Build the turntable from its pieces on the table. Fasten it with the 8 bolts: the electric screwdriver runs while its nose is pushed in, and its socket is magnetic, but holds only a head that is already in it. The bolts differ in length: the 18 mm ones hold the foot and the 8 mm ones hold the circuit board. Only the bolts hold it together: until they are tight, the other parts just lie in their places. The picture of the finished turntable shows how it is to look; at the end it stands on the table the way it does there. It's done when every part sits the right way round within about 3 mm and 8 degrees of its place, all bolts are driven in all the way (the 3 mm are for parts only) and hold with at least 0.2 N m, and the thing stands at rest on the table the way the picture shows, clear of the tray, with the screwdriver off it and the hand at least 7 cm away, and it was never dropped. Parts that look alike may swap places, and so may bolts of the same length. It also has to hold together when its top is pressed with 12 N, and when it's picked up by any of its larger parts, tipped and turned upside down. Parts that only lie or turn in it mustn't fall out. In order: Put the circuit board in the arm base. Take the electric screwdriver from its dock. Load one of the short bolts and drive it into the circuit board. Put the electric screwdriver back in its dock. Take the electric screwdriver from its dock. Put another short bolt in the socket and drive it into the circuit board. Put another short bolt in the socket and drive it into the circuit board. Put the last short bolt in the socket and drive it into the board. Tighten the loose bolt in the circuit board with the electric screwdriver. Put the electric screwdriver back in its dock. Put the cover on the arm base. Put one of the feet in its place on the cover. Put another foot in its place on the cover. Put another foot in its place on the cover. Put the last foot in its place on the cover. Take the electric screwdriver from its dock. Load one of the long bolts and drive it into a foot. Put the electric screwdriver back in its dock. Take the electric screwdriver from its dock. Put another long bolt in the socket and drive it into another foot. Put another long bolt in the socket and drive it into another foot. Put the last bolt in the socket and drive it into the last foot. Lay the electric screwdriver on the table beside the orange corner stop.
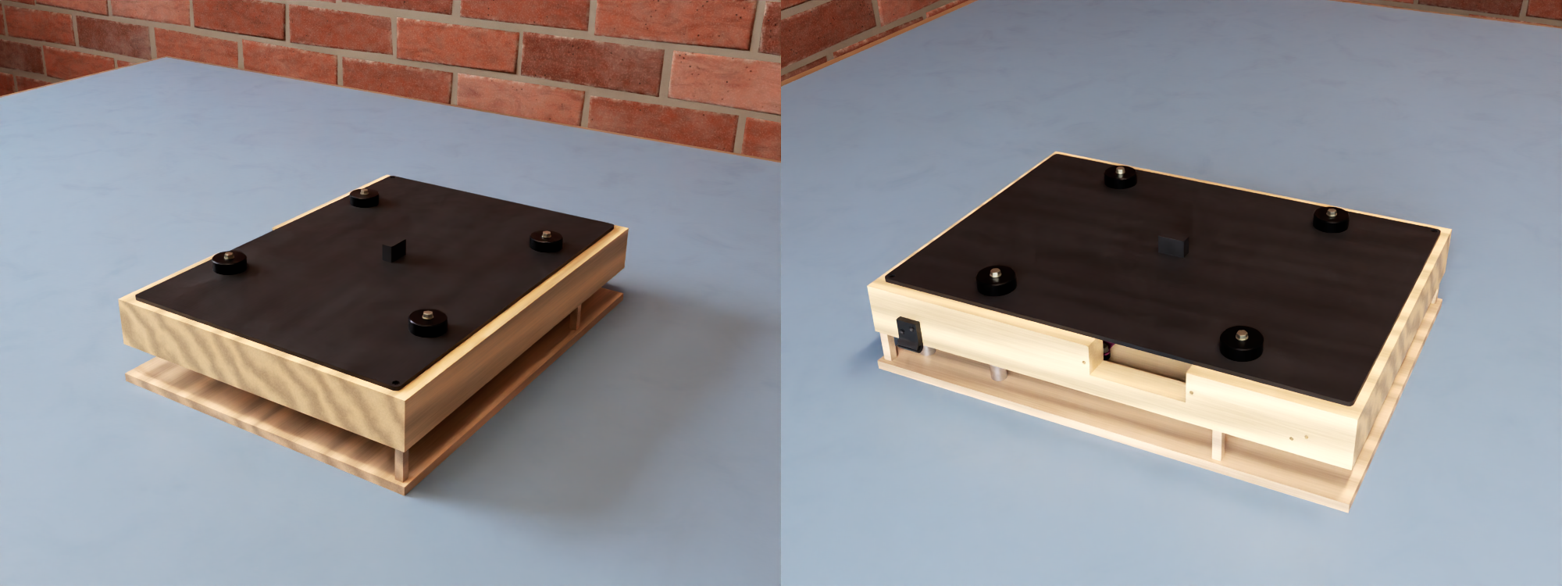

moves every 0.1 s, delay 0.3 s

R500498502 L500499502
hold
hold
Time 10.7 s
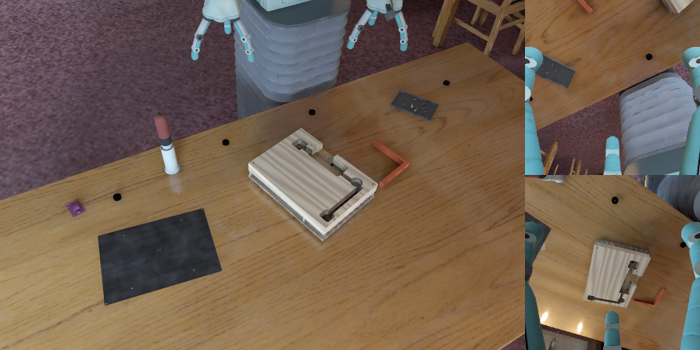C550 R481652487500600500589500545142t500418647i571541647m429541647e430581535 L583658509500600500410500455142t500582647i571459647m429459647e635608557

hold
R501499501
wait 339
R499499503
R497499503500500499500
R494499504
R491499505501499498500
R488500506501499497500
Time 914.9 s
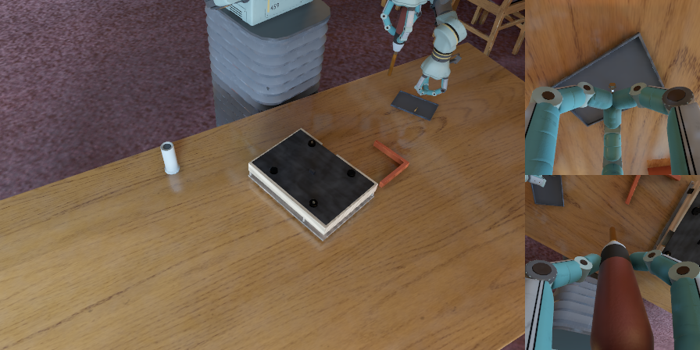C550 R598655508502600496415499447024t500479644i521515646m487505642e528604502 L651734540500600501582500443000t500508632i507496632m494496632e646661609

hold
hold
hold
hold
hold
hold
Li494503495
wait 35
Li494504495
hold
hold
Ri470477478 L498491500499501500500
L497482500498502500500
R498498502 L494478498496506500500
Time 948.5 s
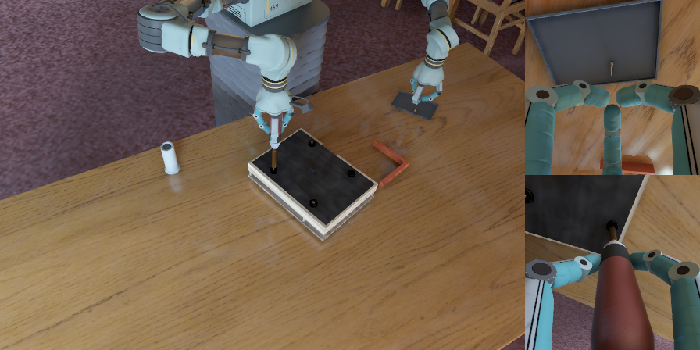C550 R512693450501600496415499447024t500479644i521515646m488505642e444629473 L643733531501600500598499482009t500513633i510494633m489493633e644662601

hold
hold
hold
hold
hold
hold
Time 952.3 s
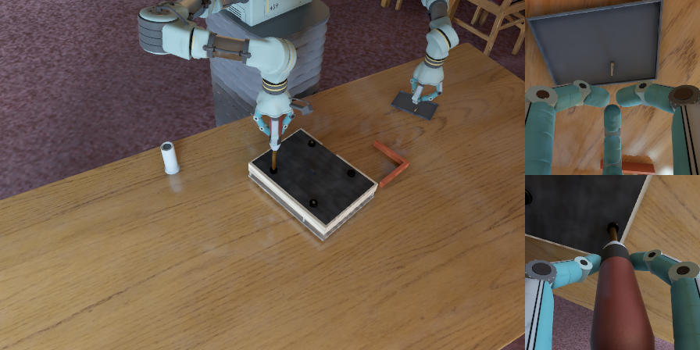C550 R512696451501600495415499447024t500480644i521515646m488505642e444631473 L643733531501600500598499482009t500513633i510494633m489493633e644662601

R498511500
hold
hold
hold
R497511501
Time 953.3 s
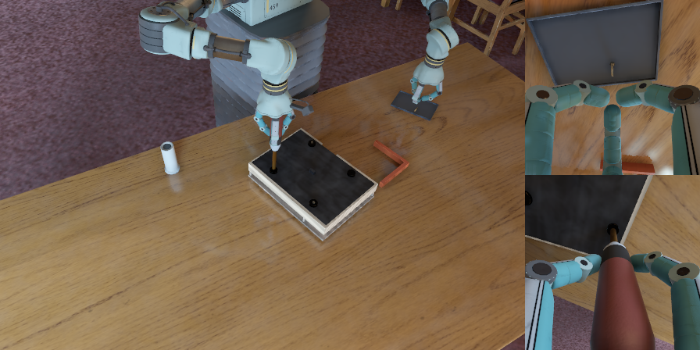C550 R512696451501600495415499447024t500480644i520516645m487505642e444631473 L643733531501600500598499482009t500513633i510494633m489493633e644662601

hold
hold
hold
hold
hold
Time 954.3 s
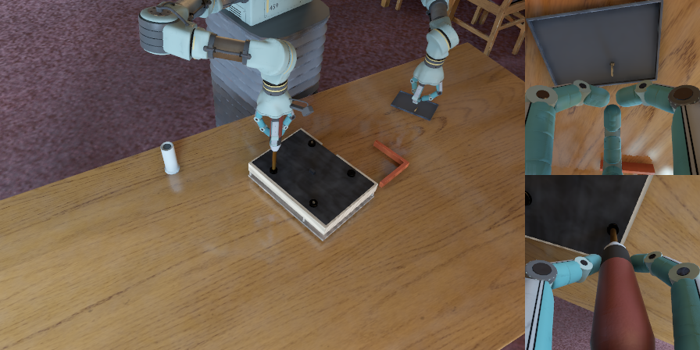C550 R512696451502600495415499447024t500480644i520516645m487505642e444631473 L643733531501600500598499482009t500513633i510494633m489493633e644662601

hold
R497511500
hold
hold
R497511501
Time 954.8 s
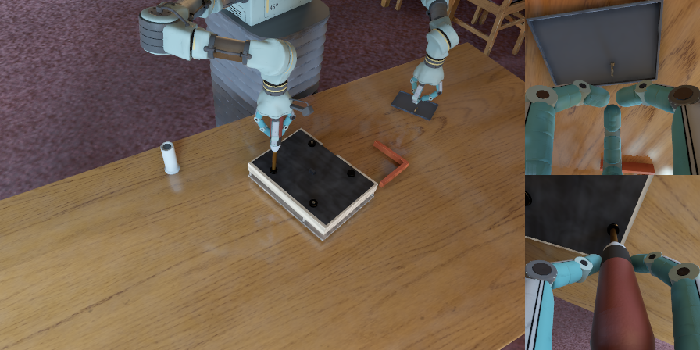C550 R512697451502600495415499447024t500480644i520516645m487505642e444631473 L643733531501600500598499482009t500513633i510494633m489493633e644662601

R497512501
hold
hold
hold
hold
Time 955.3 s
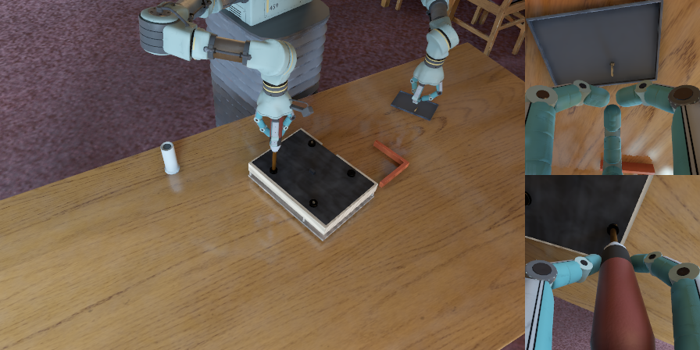C550 R512697451502600495415499447023t500480644i520516645m487505642e444631473 L643733531501600500598499482009t500513633i510494633m489493633e644662601

hold
hold
hold
R497512501
hold
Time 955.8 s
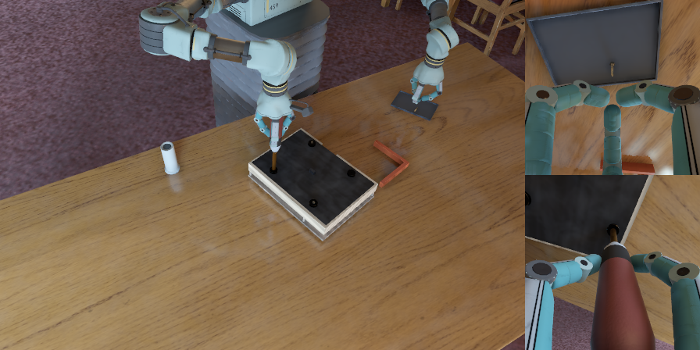C550 R512697451502600495415499447023t500480644i520516645m487505642e444631473 L643733531501600500598499482009t500513633i510494633m489493633e644662601

hold
hold
hold
hold
hold
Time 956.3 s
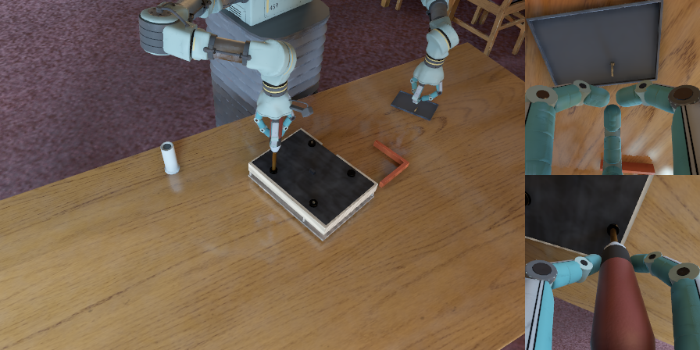C550 R512697451502600495415499447023t500480644i520516645m487505642e444632473 L643733531501600500598499482009t500513633i510494633m489493633e644662601

hold
hold
R497512501
hold
Rm521488485
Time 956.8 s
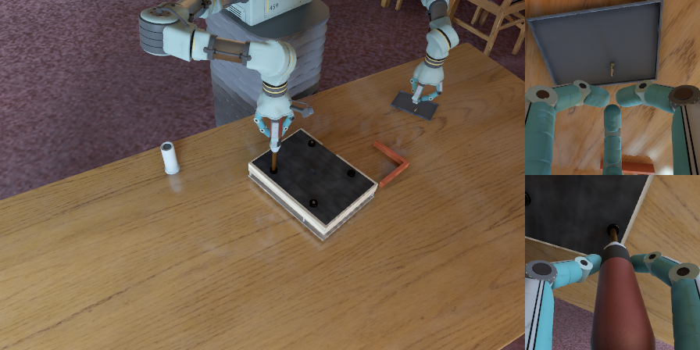C550 R512697451502600495415499447023t500480644i520516645m487505642e444632473 L643733531501600500598499482009t500513633i510494633m489493633e644662601

Ri465482478
R499511500
hold
R497511501
R497512501
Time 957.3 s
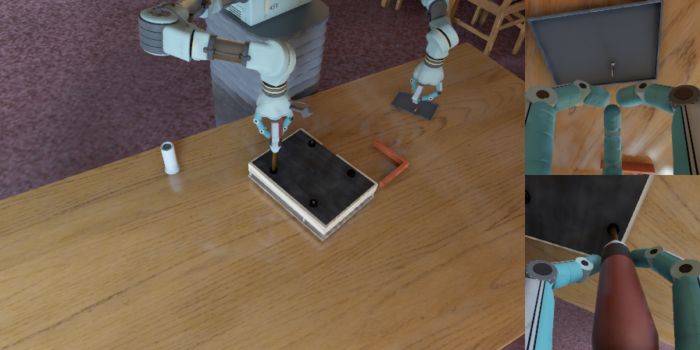C550 R512698451502600495416499446023t500481644i524515645m490507641e444632473 L643733531501600500598499482009t500513633i510494633m489493633e644662601

hold
hold
R497511501
hold
R497512501
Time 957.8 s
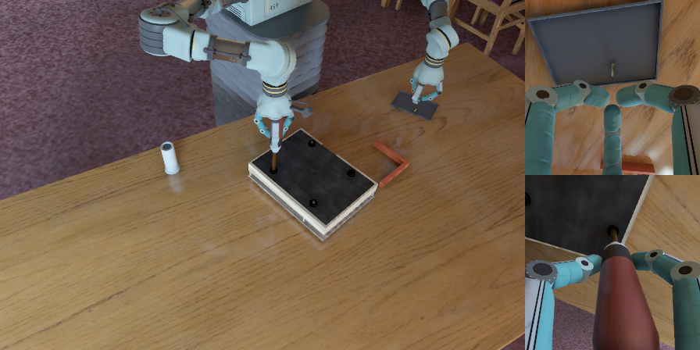C550 R512698451502600495415499447023t500481644i522516645m489506641e444632473 L643733531501600500598499482009t500513633i510494633m489493633e644662601

hold
hold
hold
hold
hold
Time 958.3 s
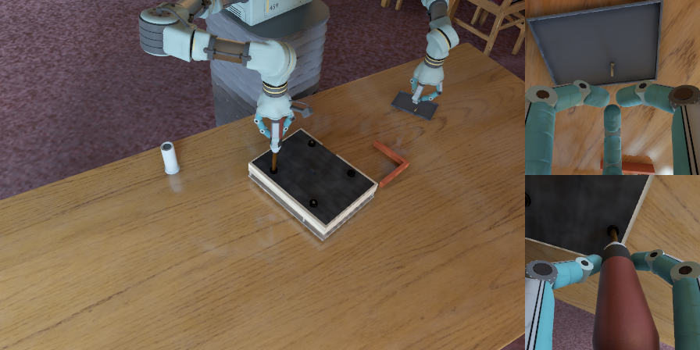C550 R512698451502600495415499447023t500481644i522516645m489506641e444632473 L643733531501600500598499482009t500513633i510494633m489493633e644662601

hold
hold
hold
hold
hold
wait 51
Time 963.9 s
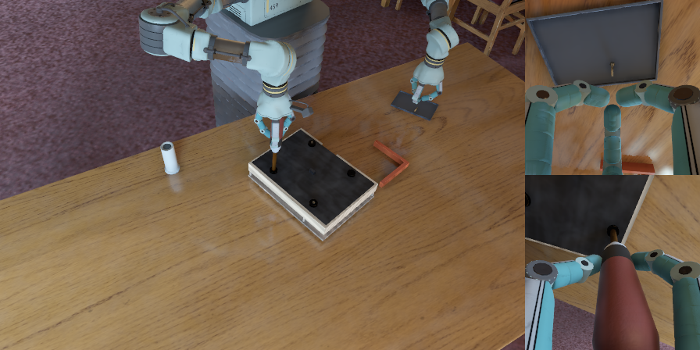C550 R512698451502600495415499447023t500481644i522516645m489506641e444632473 L643733531501600500598499482009t500513633i510494633m489493633e644662601

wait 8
R496509501 L499504500
R496505501 L500513500
R496499501 L500521501
R497491501 L499526501
R498481501t500520489i468479479 L498524502
R498472502 L498521502
R499468502t500521488 L499516502
R500470503i470478479m522490484 L500513502
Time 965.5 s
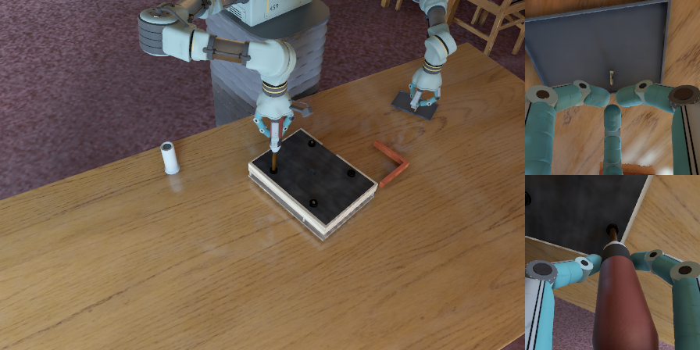C550 R512696450502600496415499447023t500480644i522515645m489506641e444631473 L643740531501600501598500482009t500513633i510494633m489493633e643665600

R500480503 L500510501
hold
hold
Ri471477479
hold
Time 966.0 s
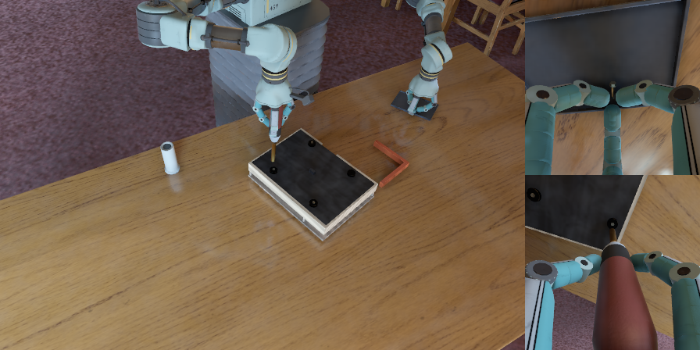C550 R511687451501600496415499447023t500480644i521516646m488505642e444627474 L643746531501600500598499482009t500513633i510494633m489494632e642670600

L500500502
Lm498500502
Rm522491484
Lm498500503
Lm497500503
L500503502
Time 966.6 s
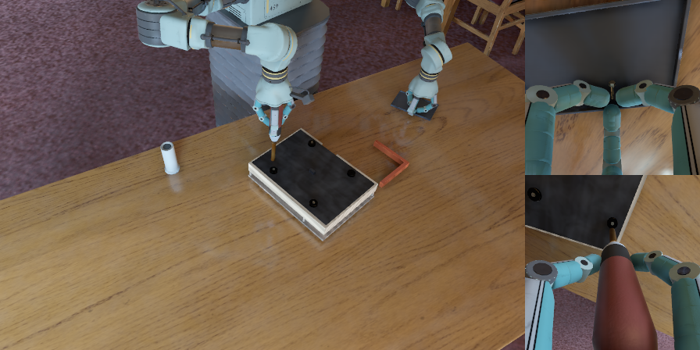C550 R511687451501600496415499447023t500480644i521516646m488505642e444626474 L643746531501600500598499482008t500513633i510494633m490494631e642670600

L500505502
Ri471477479 L500507502
R501497501
Lm495500505
L501507503t500496500i497502500m498501504
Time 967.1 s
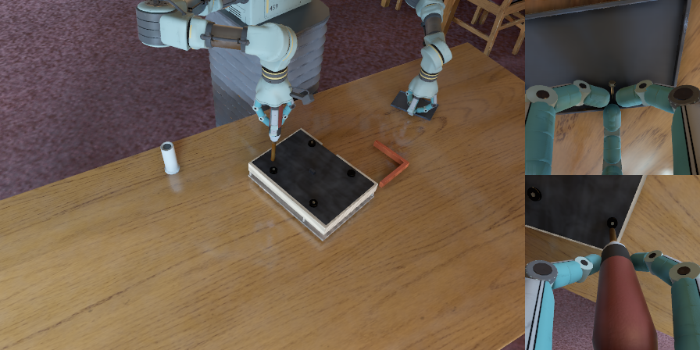C550 R511687451501600496415499447023t500480644i521516646m488505642e444626474 L643747531501600500598499482008t500513633i510494633m491494631e642670600

Lt500495500i496503500m501501503
L501507503501499500500t500495500i496503500
Lt500495500i495503500m501501503
Lt500496500
L501507504t500500499i499500499m501501503
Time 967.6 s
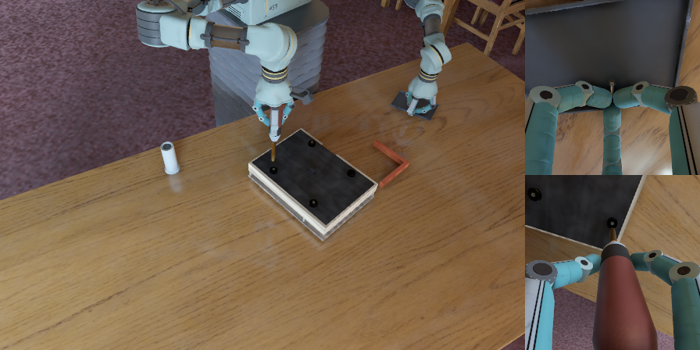C550 R511687451501600496415499447023t500480644i521515646m488505642e444626474 L642747530501600499598499482002t500509633i508496633m493495629e642671600

L501508504t500501499
Ri471477479
Lm501502503
Li499500500m498500504
L502508505t500498499i496501498m499500502
